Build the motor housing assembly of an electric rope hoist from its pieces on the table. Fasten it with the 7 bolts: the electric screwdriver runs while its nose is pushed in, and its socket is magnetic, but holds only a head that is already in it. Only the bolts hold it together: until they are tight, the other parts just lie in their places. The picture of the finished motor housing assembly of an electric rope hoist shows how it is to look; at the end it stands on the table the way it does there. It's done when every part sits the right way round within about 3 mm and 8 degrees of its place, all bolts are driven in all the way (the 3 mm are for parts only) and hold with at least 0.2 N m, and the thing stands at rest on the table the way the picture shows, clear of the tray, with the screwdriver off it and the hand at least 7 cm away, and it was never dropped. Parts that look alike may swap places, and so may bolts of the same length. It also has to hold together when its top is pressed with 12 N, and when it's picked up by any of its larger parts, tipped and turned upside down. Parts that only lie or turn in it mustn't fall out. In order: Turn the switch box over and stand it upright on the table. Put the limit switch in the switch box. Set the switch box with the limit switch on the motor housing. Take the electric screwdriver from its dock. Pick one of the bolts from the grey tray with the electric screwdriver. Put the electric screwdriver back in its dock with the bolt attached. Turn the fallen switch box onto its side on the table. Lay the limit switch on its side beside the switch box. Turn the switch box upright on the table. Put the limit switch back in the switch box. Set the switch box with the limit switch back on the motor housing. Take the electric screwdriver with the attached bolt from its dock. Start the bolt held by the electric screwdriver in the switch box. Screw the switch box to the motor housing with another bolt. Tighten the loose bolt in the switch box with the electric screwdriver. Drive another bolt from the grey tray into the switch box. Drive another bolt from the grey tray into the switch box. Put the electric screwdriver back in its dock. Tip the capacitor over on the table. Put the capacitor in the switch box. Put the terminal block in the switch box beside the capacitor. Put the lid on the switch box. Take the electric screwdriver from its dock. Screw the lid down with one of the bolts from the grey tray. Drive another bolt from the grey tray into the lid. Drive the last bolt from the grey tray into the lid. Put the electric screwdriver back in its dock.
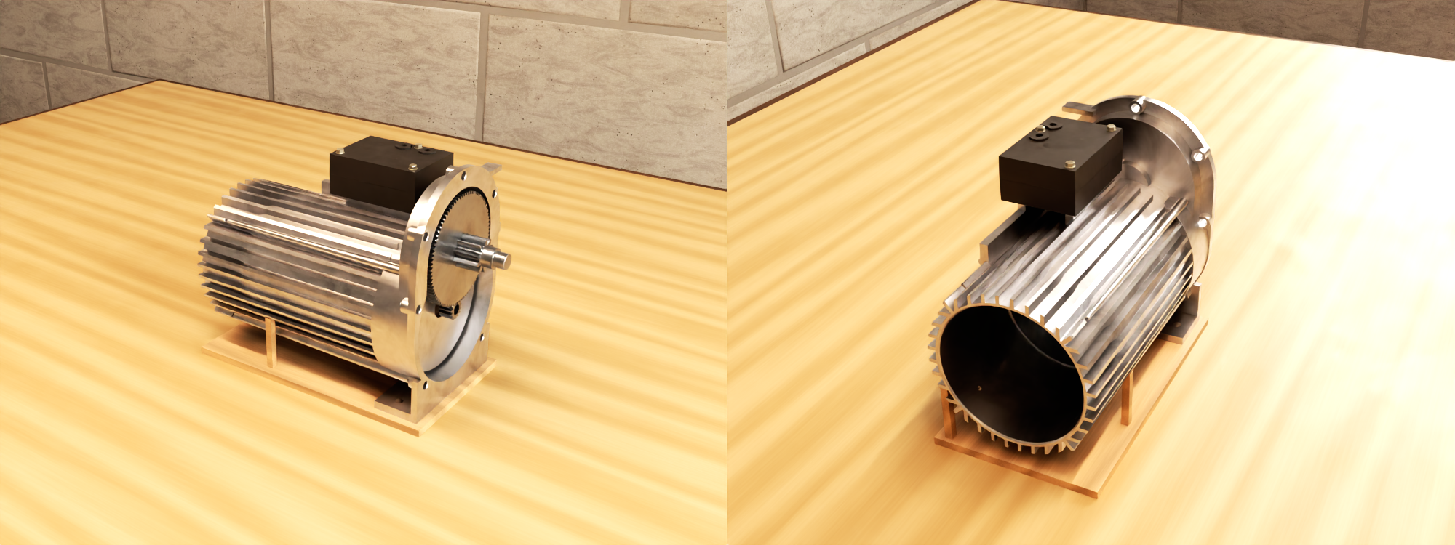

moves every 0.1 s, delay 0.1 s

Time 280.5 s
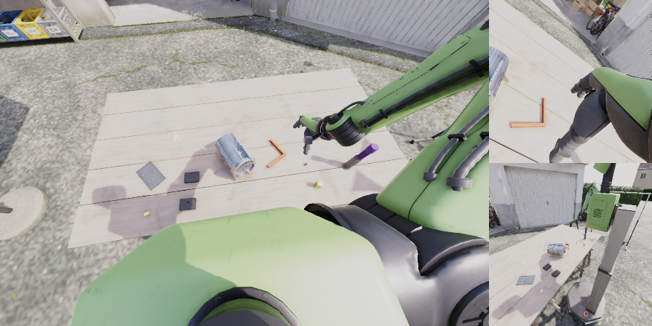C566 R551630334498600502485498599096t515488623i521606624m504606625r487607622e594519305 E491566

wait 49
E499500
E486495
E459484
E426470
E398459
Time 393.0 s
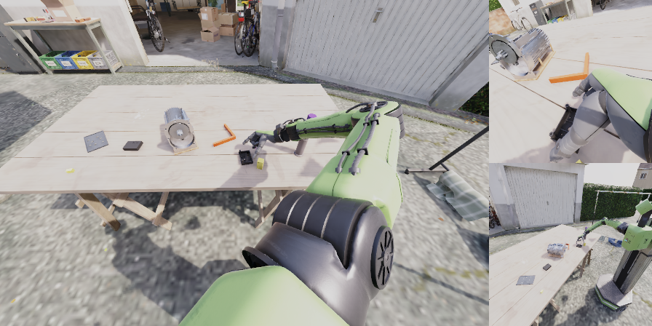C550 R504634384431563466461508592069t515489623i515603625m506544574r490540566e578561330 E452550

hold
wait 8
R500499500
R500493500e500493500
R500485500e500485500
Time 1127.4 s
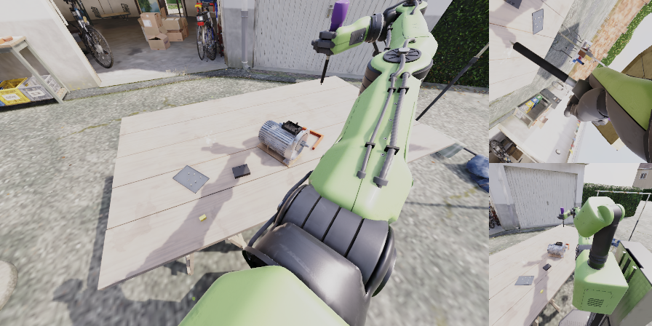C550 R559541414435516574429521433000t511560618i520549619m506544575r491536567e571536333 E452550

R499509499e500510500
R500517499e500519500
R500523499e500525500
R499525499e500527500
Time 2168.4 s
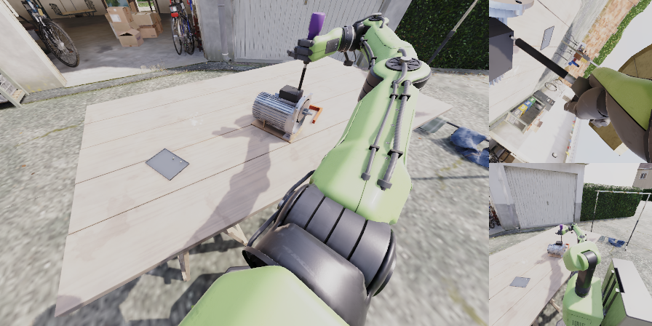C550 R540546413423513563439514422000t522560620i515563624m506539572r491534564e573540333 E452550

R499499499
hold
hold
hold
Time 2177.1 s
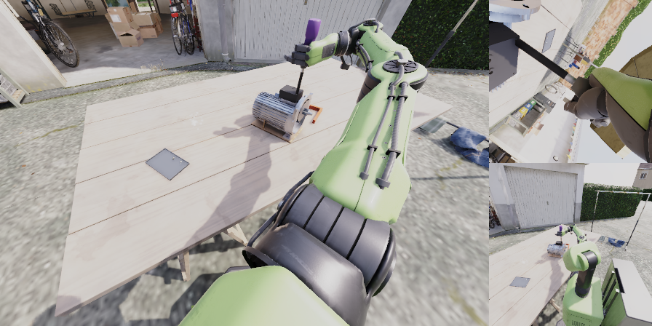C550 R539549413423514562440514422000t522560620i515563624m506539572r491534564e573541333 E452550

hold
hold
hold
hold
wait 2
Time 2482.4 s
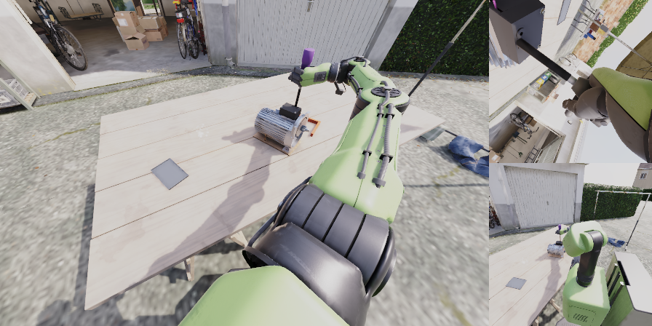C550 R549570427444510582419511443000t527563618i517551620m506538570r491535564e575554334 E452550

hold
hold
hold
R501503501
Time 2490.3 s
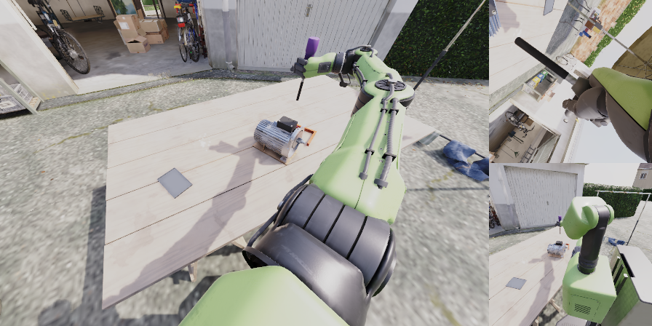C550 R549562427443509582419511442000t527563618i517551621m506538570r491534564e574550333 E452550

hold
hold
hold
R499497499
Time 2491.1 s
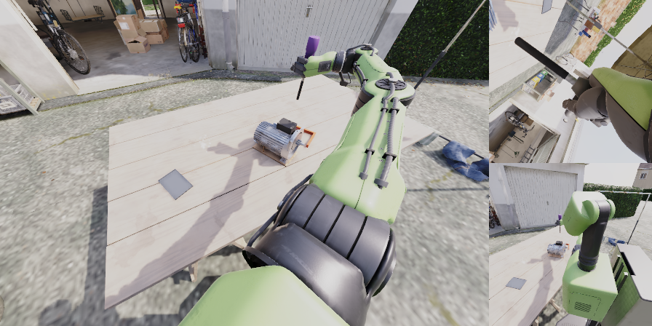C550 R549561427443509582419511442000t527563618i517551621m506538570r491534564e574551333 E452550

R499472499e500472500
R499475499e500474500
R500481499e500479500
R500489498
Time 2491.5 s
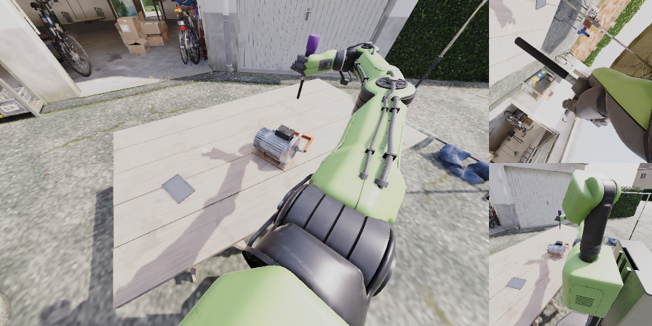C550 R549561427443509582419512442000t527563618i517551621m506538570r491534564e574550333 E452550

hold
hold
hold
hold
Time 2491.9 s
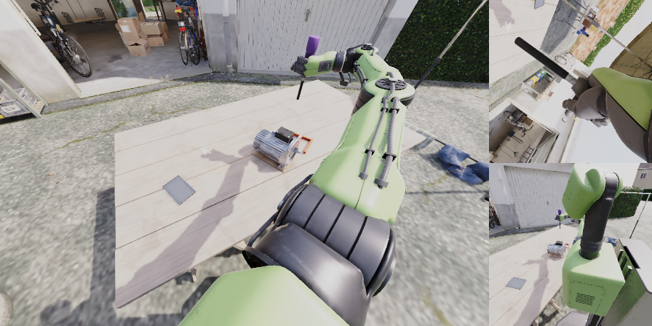C550 R549561427443509582419511442000t527563618i517551621m506538570r491534564e574549333 E452550

hold
R499498499
R498498499 B499500503
R494499500499499500500 B498500509
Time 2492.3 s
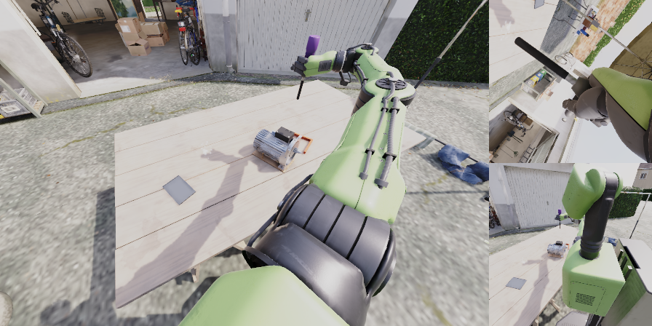C550 R549561427443509582419511442000t527563618i517551621m506538570r491534564e574549333 E452550

R487499500 B496500515
R482498500500498499500 B494500521
R480498500500498499500 B492500527
R480498499500498500500 B490500533
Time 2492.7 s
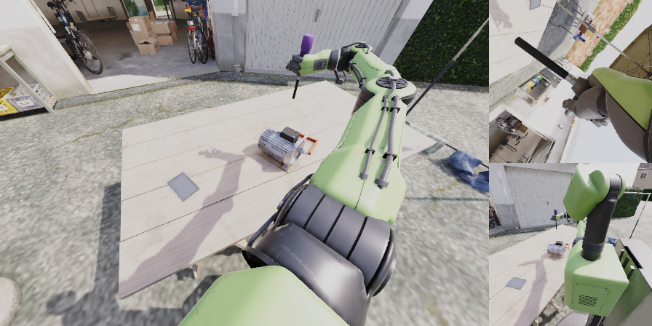C550 R543560427441509580421512440000t527563618i517551621m506538570r491534564e575549333 E452550

R481499499500498500500 B489500538
R482499499499498500500 B488499544
R482499498499498500500 B486499549
R482498498 B485499553
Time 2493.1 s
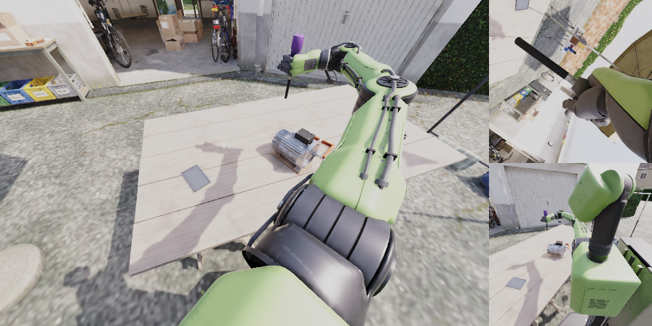C550 R535560427439509579422511438000t527563618i517551621m506538570r491534564e576548332 E452550

R486498498500499499500 B484499557
R486498497500498499500 B482499562
R486499497 B481499566
R487498497500499500500i503483491 B480499569
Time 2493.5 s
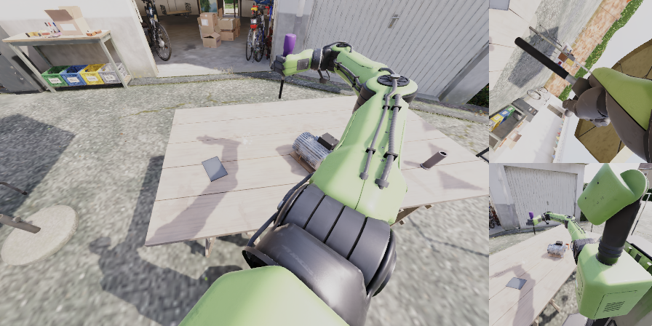C550 R528560427437509577424512436000t527563618i517551621m506538570r491534564e576548332 E452550

R487498497500499500500 B479499573
R488499497 B478498576
R490499497499499500500 B478498579
R491498497 B477498579
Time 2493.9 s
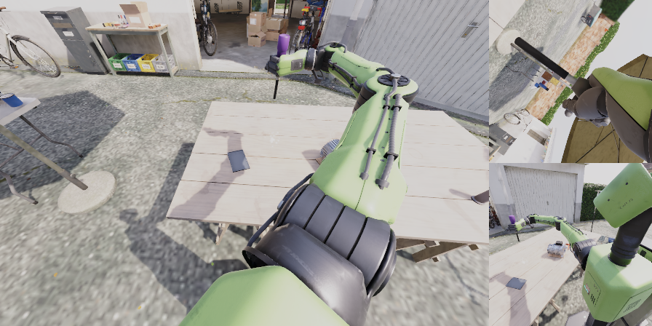C550 R523560426436508576425512435000t527563618i518551621m506538570r491534564e577547332 E452550

R495498498 B476498580
R497499498500499500500 B476498582
R496499497 B476498583
R496499498 B476498583
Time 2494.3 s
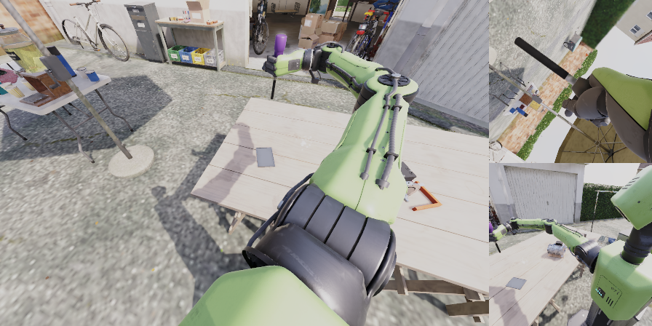C550 R520560425435508576425512434000t527563618i518551621m506538570r491534564e577547332 E452550

R497499499 B476498584
R499498499 B477498582
R501498499 B477498581
R503499500 B477498580
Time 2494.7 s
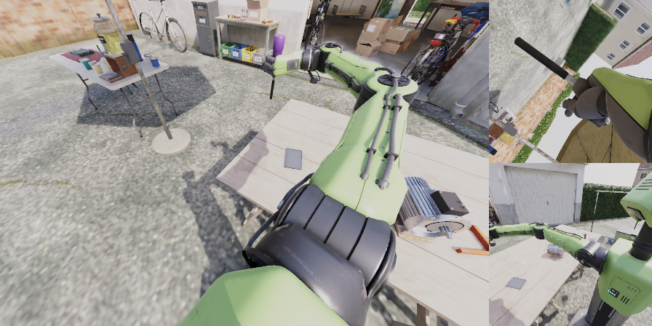C550 R519560425435508575425512434000t527563618i518551621m506538570r491534564e577547332 E452550

R504499500 B477498578
R505499500 B478498576
R506499500500501499500 B479498573
R507499501 B480498570
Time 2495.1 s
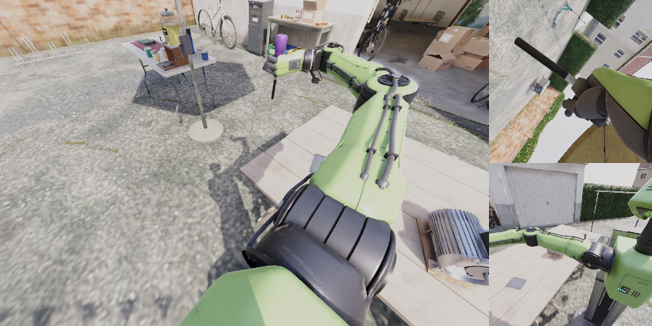C550 R521560425435508576425512435000t527563618i518551621m506538570r491535564e577547332 E452550

R509499501499501500500 B481498566
R511499501499501500500 B482498562
R511499501 B483498558
R512499501499501500500 B485498553
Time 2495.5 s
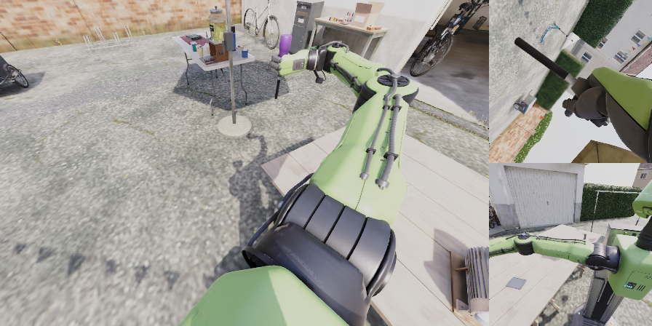C550 R526560426436508577424512436000t527563618i518551621m506538570r491535564e576548332 E452550

R513499501499501500500 B486498549
R515499501500502499500 B488499544
R515499501 B489499538
R516499500499502500500 B491499533
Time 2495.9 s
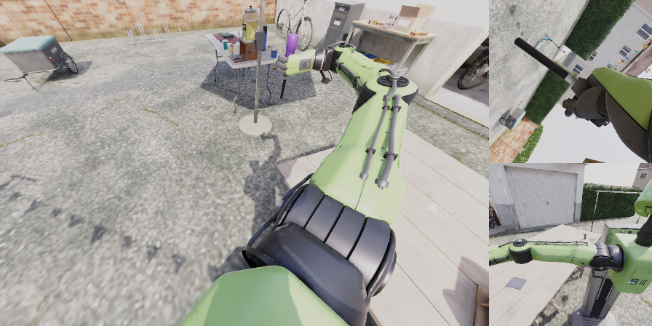C550 R532560427438509578423512437000t527563618i518551621m506538570r491535564e575548333 E452550

R516499499 B492499529
R516499500499502500500 B494499523
R516499500 B495499517
R518499499500502499500 B497499511
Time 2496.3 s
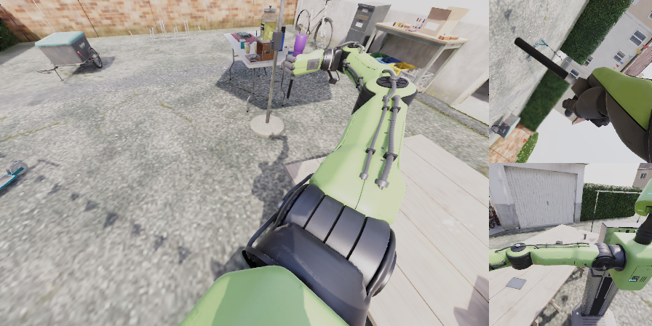C550 R539560427440509580421511439000t527563618i518551621m506538570r491535564e575548333 E452550

R519499498500502499500
R519499498499502500500 B498499499
R519499498499502500500 B494499492
R521498496499503500500 B489499484
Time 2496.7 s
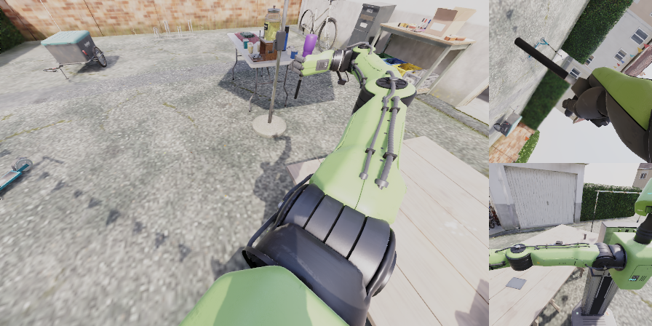C550 R548561427442509581420511442000t527563618i518551621m506538570r491535564e574549333 E452550

R526497494500503500500 B485499474
R530498492500504500500 B480500464
R531498492500504500500 B475500456
R528498491499504499500 B470501449
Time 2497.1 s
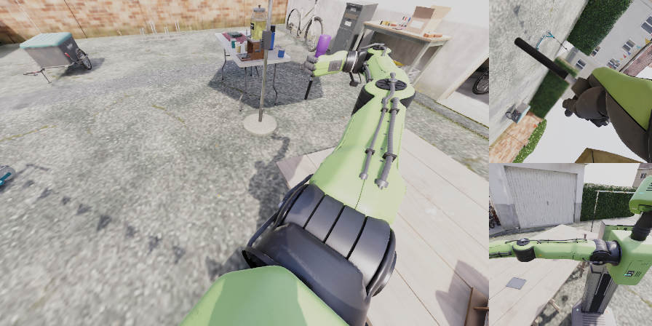C550 R559560425447509584417511446000t527563618i518551621m506538570r491535564e572550335 E452550

R525498491499504499500 B467501441
R525498490500504500500 B463502434
R522498490500503500500 B459503429
R519498491500503499500 B456504425
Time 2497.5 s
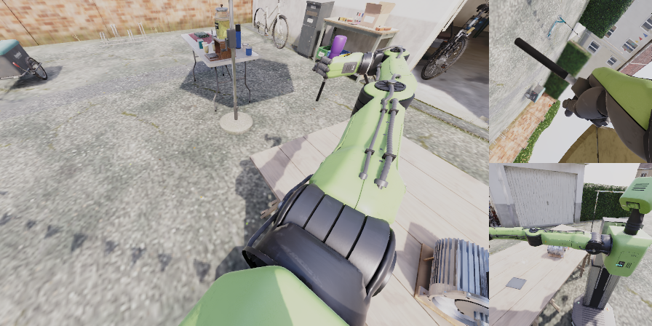C550 R571560422451509587414511451000t527563618i518551621m506538570r491535564e570550336 E452550

R514498492 B453504423
R509498494500502500500 B450505421
R507498495 B448505418
R507498495499502500500 B446506417
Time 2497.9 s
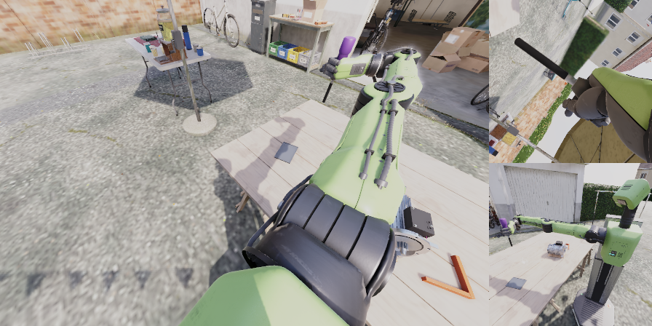C550 R577560420454509588412511453000t527563618i518551621m506538570r491535563e569551337 E452550

R505498496 B445506416
R503497496 B444506417
R500497497500500499500 B443506418
R497498498 B443506418
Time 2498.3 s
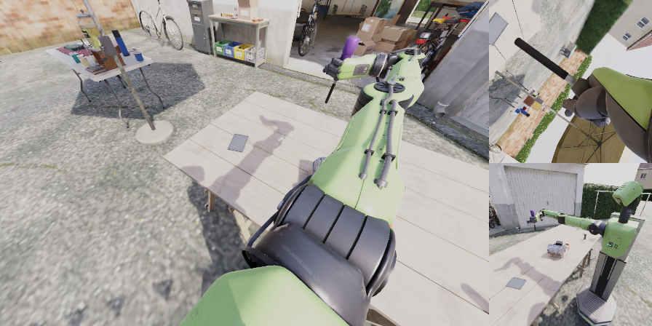C550 R579561419455509589412511455000t527563618i518551621m506538570r491535563e568551337 E452550

R497498499 B444506419
R496498500 B445506421
R494498500 B446506424
R492497501500499500500e500498500 B447505427
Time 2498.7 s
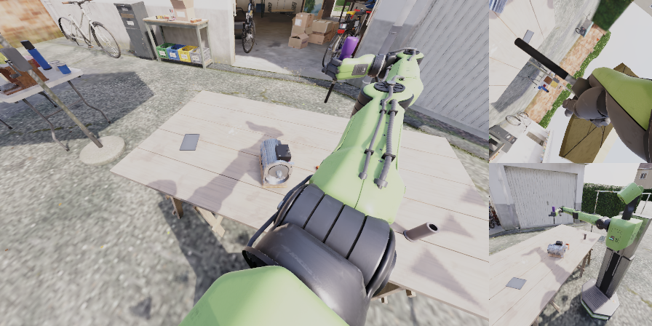C550 R577560419455509589412511454000t527563618i518551621m506538570r491535563e568551337 E452550

R490497501500498500500 B449505431
R489497502i503483491 B451505431
R492500501499499499500 B454504435
R490498502499499499500 B457504441
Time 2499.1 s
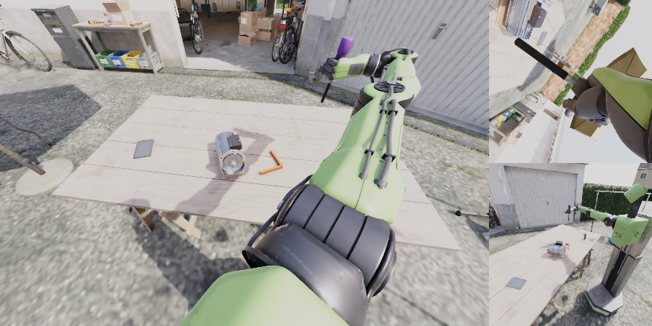C550 R574561420453508588413511452000t527563618i517551621m506538570r491535563e569551337 E452550

R484498504499498499500 B461504446
R482498505500498500500 B465503451
R481498505500498500500 B468503459
R478499505499497499500 B472502465
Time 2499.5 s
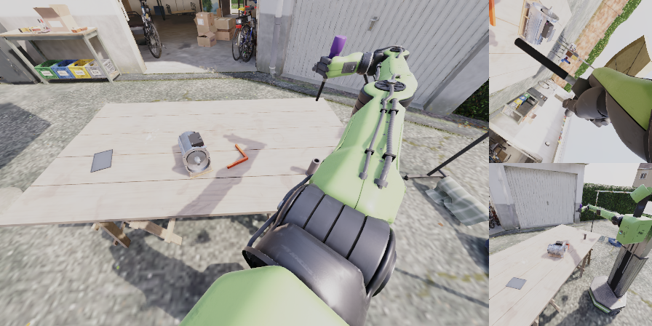C550 R568560423450508586414511449000t527563618i517551621m506538570r491535563e571550336 E452550

R478499505499497499500 B476502473
R476499505500497500500 B481502479
R476499505500497500500t493518489 B486501485
R477499505499498499500 B490501490
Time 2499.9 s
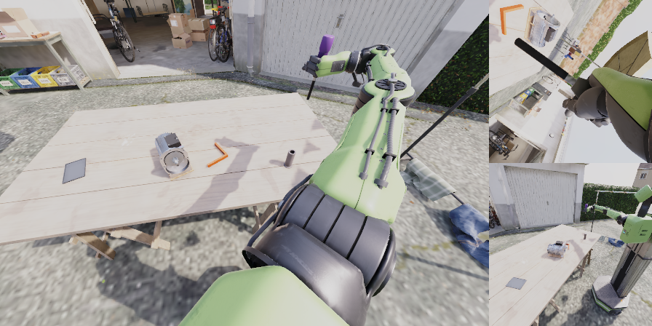C550 R559560425446508584417511445000t527563618i517551621m506538570r491535563e573550335 E452550

R479499504499498499500 B494501495
R482499502500498500500
R486499501500498500500
R491499500
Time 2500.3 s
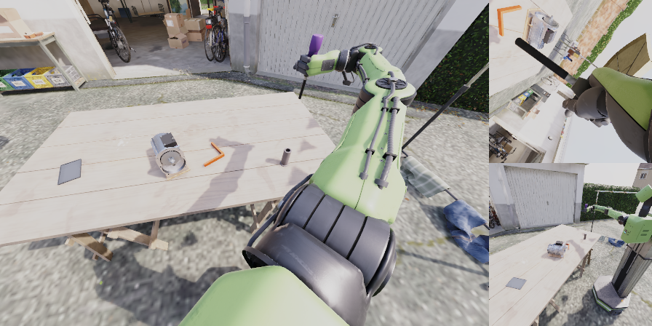C550 R551560426443508582419511443000t527563618i517551620m506538570r491535563e574549333 E452550

R498499499
R502498498
hold
R499499499
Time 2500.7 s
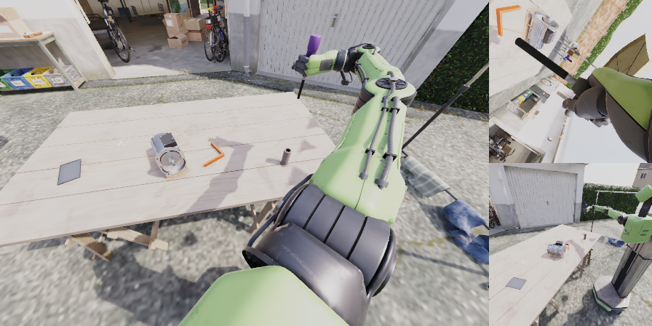C550 R550560426443509582419511442000t527563618i517551620m506538570r491535563e574549333 E452550

R497499500
R497499500
R498499499
R500499499 B500500500
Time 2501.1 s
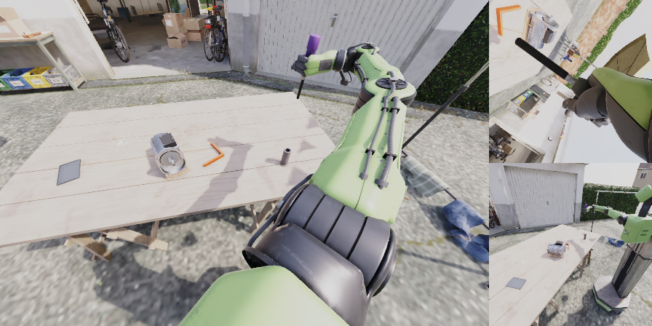C550 R549560427443509582419511442000t527563618i517551620m506538570r491535563e574549333 E452550

R501499499
hold
hold
hold
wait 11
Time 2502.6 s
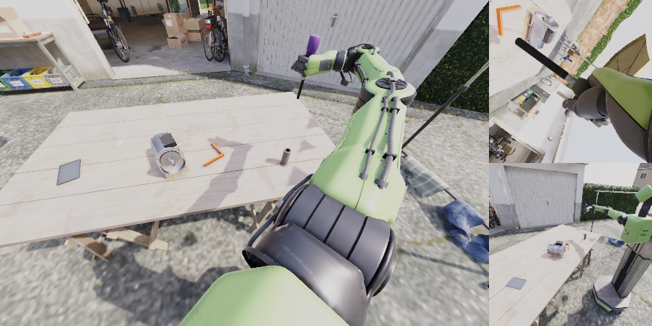C550 R550560427443509582419511442000t527563618i517551620m506538570r491535563e574549333 E452550

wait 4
Rt493519488
hold
hold
hold
R499501498
R499510497499499500500
R499521495499498499500
R499531494500497499500
R499537492499497499500
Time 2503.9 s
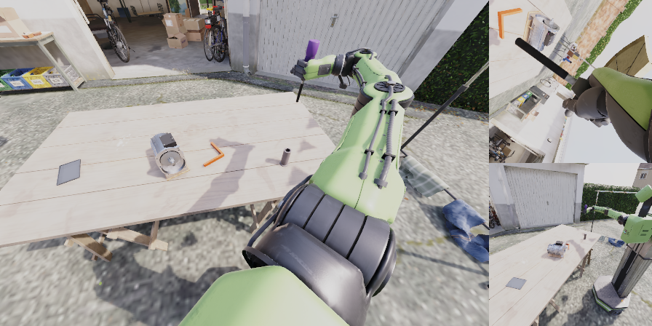C550 R549565426442509581420511441000t527563618i517551620m506538570r491535563e575552333 E452550

R498539490499497499500
R498539488499497499500
R499539486499497499500
R499538486499497499500
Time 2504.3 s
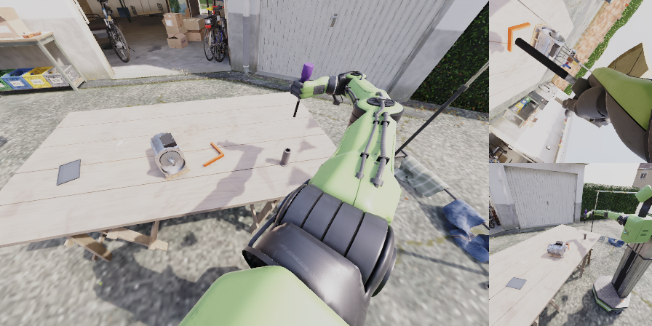C550 R549583422438509578423512437000t527563618i517551620m506538570r491535563e576560332 E452550

R499536485499497500500
R499536484499497500500
R500535482499497500500
R501533482
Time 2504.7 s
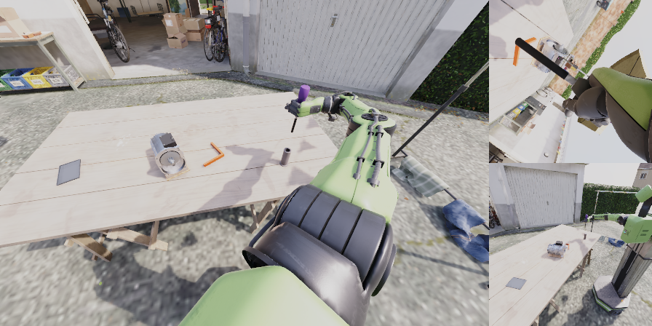C550 R548600415435509575426511434000t527563618i517551620m506538570r491535563e577569329 E452550

R501527485500498499500
R500518489
R500508494
R500501497499500500500
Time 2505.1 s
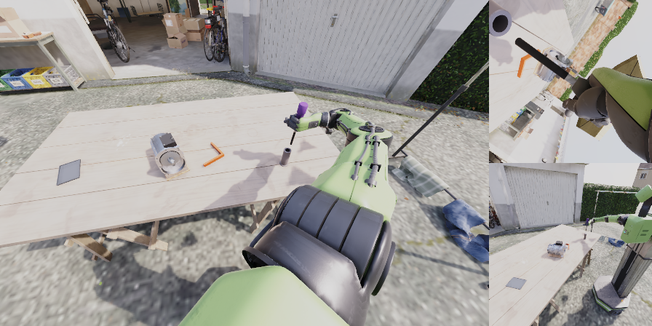C550 R549612409433509573428512432000t527563618i517551620m506538570r491535563e578575326 E452550

hold
hold
hold
hold
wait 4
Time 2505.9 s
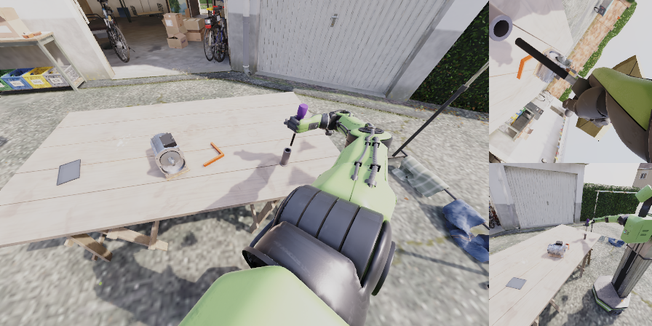C550 R549613408432509573428511432000t527563618i517551620m506538570r491535563e578576326 E452550

hold
hold
hold
hold
hold
hold
hold
hold
hold
hold
hold
hold
Rt494519488
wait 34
R497501500500500499500
R491505500500500498500
R490507500
R495506500499501499500
R499504500499501499500
